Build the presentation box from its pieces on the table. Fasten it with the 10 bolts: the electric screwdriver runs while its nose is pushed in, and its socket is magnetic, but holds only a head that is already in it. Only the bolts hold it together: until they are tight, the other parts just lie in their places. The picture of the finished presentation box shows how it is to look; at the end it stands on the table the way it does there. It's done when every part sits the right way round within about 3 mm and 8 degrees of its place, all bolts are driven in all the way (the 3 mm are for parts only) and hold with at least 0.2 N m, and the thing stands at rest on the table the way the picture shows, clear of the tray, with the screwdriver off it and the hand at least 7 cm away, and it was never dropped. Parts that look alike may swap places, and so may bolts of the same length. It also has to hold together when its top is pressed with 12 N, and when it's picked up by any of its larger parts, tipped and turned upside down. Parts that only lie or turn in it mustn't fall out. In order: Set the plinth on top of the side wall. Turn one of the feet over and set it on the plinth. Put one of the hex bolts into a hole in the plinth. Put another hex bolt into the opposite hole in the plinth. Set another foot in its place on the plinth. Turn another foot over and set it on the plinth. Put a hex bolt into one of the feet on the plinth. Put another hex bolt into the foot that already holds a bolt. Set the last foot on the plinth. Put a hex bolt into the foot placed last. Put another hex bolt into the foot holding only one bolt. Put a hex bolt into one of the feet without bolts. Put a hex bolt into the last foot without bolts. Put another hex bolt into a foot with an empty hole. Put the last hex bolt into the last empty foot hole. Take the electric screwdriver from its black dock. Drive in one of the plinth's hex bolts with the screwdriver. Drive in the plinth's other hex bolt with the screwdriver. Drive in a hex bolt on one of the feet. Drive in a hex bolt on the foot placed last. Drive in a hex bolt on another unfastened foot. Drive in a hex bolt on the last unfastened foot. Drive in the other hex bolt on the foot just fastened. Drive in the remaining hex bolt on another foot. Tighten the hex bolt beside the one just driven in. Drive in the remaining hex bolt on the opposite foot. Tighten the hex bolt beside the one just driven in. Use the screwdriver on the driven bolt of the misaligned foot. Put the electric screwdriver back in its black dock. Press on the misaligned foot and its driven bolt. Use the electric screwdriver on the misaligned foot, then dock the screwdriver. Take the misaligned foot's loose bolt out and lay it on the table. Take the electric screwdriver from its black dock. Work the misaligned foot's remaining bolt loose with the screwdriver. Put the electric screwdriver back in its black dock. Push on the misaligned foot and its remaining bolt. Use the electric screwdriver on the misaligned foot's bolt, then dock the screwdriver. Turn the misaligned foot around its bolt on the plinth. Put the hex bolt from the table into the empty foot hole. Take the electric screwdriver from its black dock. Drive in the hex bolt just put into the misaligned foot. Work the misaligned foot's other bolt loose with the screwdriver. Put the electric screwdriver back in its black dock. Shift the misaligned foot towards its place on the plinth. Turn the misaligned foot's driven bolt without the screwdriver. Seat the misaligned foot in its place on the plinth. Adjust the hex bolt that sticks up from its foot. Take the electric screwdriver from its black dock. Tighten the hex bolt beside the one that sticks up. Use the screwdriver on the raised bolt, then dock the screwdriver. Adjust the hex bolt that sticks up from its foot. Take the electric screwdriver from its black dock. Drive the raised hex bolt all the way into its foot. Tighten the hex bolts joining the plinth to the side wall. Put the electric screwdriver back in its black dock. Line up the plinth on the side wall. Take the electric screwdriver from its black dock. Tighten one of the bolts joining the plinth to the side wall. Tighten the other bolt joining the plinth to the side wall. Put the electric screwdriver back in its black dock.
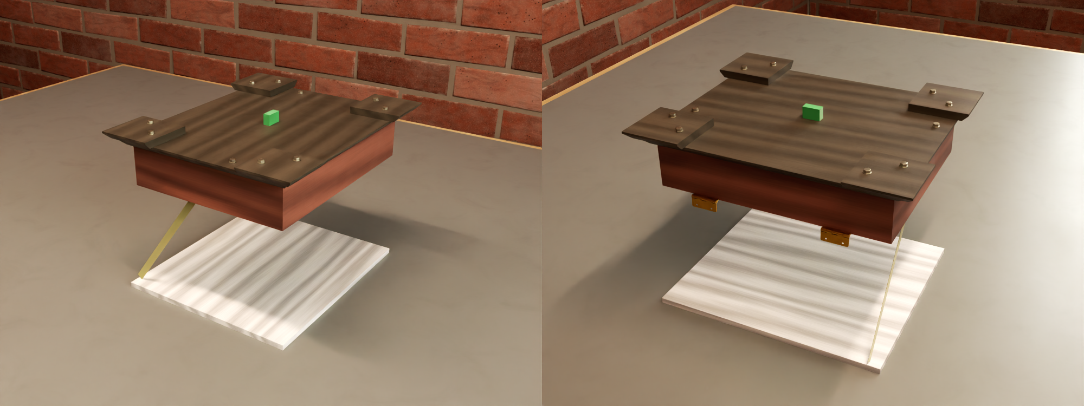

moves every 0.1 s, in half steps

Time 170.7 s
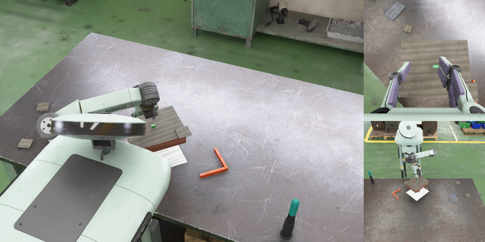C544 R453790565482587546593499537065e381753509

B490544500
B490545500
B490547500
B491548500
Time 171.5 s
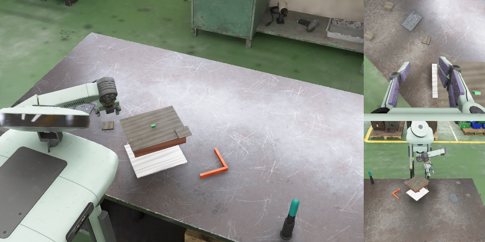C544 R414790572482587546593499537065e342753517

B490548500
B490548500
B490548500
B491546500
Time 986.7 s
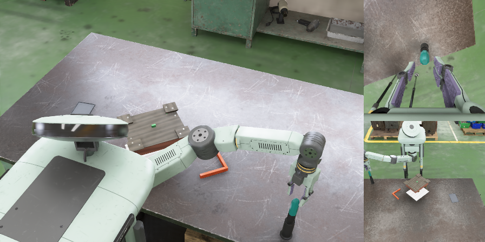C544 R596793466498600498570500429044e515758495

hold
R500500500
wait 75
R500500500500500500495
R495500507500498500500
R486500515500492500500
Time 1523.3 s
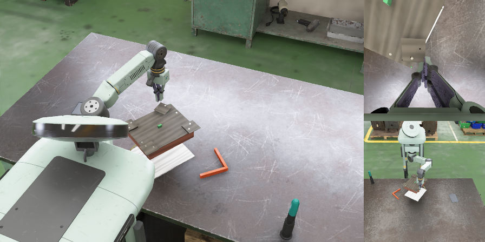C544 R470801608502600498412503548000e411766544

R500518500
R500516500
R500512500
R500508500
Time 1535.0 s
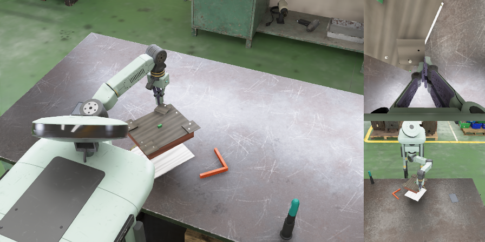C544 R470805608503600498413503550000e410769544

hold
hold
hold
hold
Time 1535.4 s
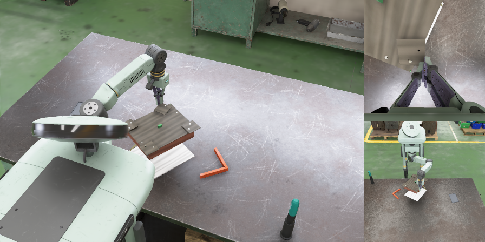C544 R470805608503600498413503550000e410769544

hold
hold
hold
hold
hold
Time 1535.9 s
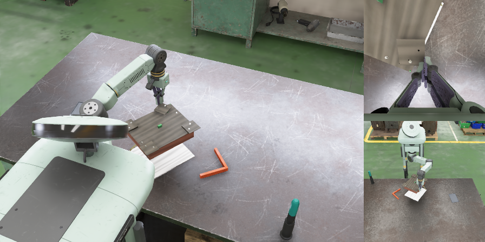C544 R470805608503600498413503550000e410769544

R500520502
R500522502
hold
R500524502
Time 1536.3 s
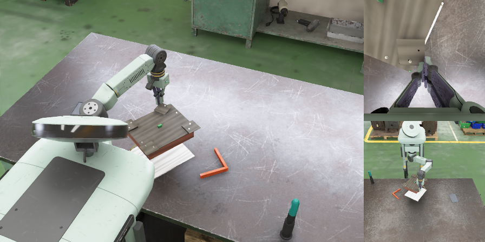C544 R470805608503600498413503550000e410769544

hold
hold
hold
hold
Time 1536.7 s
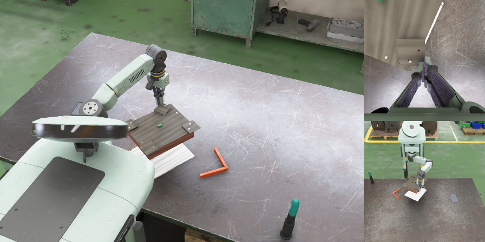C544 R470805608503600498413503550000e410769544

hold
hold
hold
hold
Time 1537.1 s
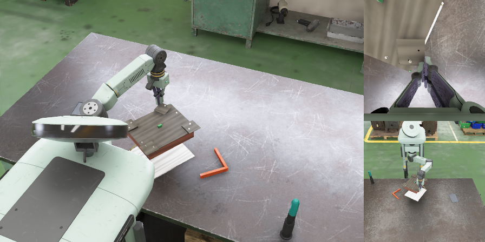C544 R470805608503600498413503550000e410769544

hold
hold
R498526502
hold
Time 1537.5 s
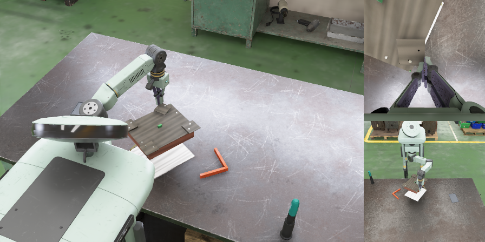C544 R470805608503600498413504550000e410769544

hold
hold
hold
hold
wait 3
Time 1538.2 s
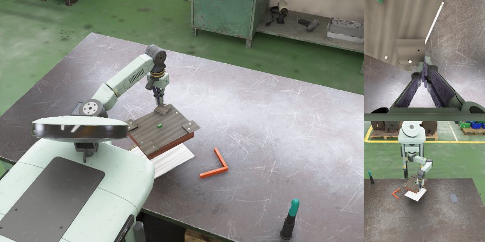C544 R470805608503600498413504550000e410769544

hold
hold
hold
hold
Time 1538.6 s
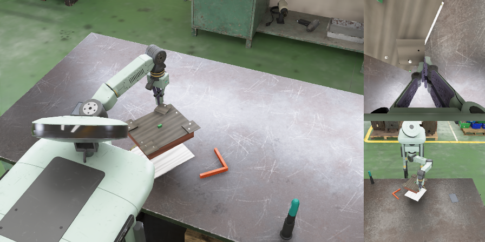C544 R470805608503600498413504550000e410769544

hold
hold
hold
hold
hold
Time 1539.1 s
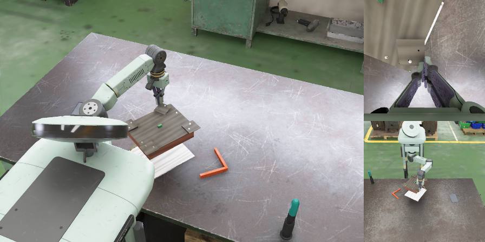C544 R470805608503600498413504550000e410769544

hold
hold
hold
hold
hold
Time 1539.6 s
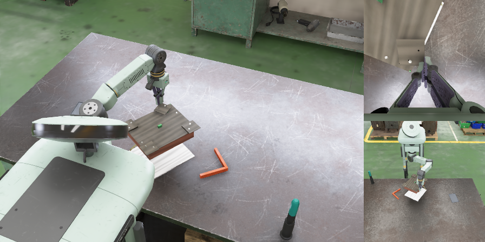C544 R470805608503600498413504550000e410769544

hold
hold
hold
hold
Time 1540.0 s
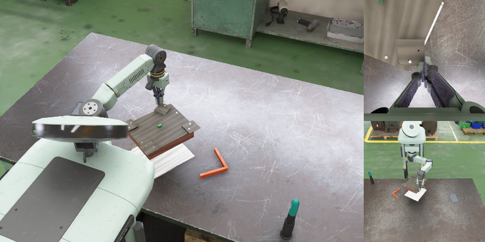C544 R470805608503600498413504550000e410769544

hold
hold
hold
hold
hold
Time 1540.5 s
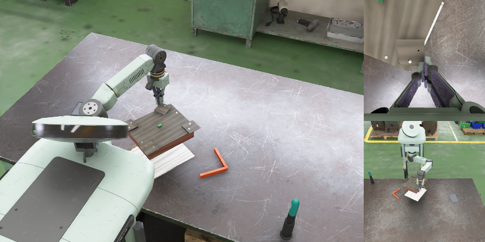C544 R470805608503600498413504550000e410769544

hold
hold
hold
hold
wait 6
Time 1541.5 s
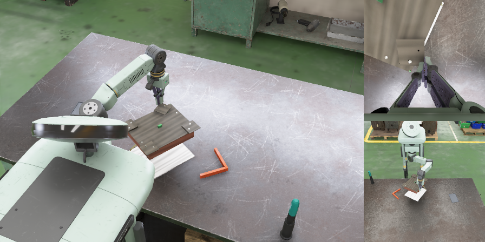C544 R469805608503600498413504550000e410769544

hold
hold
hold
hold
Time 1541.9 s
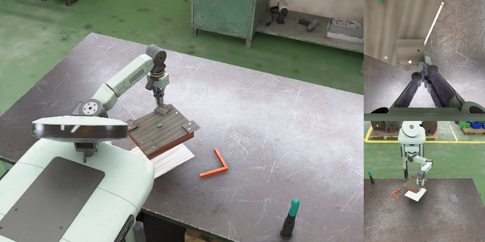C544 R469805608503600498413504550000e410769544

hold
hold
R498528502
R498530502
hold
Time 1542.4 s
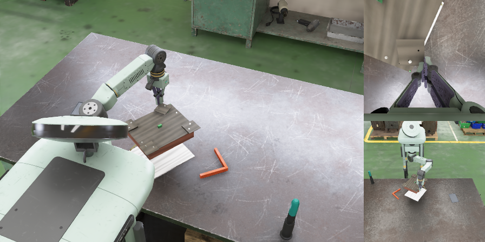C544 R469805608503600498413504550000e410769544

hold
hold
hold
hold
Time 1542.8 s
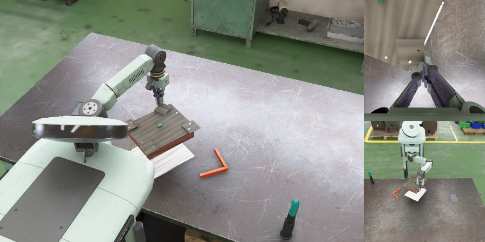C544 R469805608503600498413504550000e410769544

hold
hold
hold
hold
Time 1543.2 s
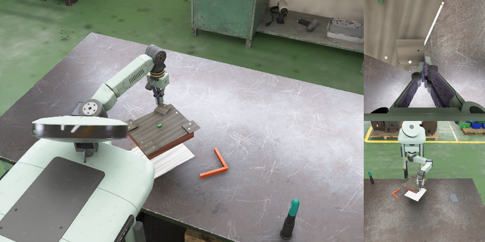C544 R469805608503600498413504550000e410769544

R498532502
hold
R498534502
hold
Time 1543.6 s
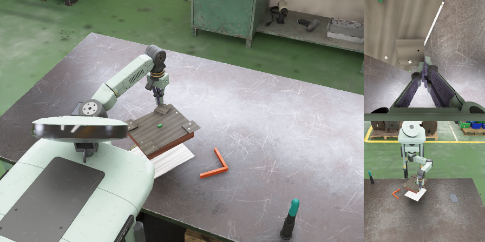C544 R469805608504600499413504550000e409769544

hold
hold
hold
hold
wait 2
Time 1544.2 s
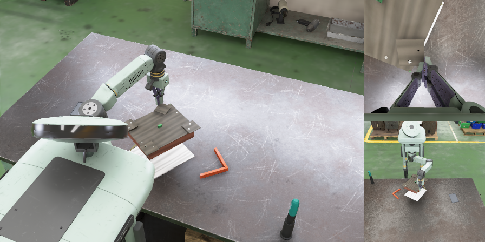C544 R469805608504600499413504550000e409769544

hold
R498534500498498502500
R498534500498494502500
R496534499498490502500
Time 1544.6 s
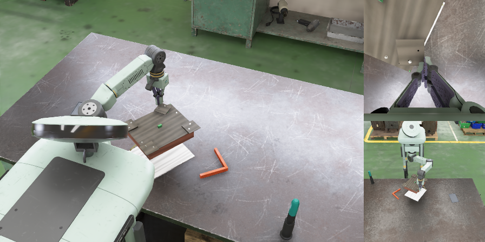C544 R469805608504600499412504548000e409769544

R496534499497488505500
R498534498497490505500
hold
R498534500
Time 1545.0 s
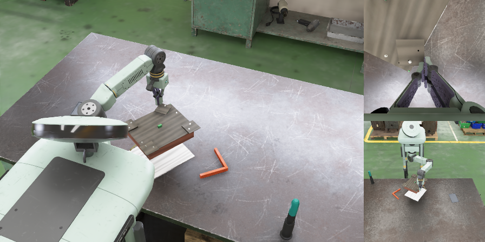C544 R469805607503600499410503543000e408769544

hold
hold
hold
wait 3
R498534500498496502500
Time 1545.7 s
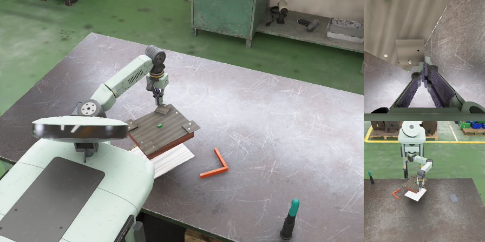C544 R469805607503600499409503542000e408769544

R498534498498492502500
R496534499496488503500
R496534499496488503500
hold
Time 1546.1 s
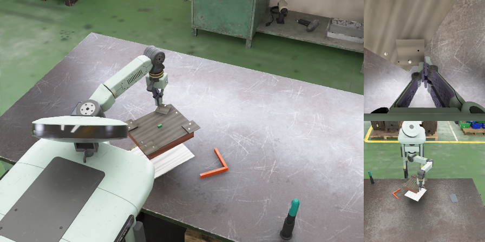C544 R469805607504600500406504535000e407769543

hold
hold
hold
hold
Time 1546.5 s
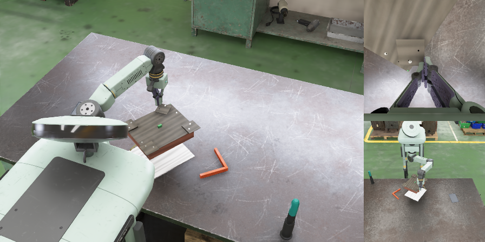C544 R468805607504600500406504535000e407769543

hold
hold
hold
R498534500497498505500
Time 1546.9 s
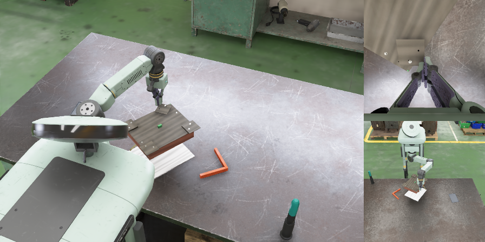C544 R468805607504600500406504535000e407769543

R498534500497494505500
R498534498496490503500
R495534497496488503500
R495534497496488503500
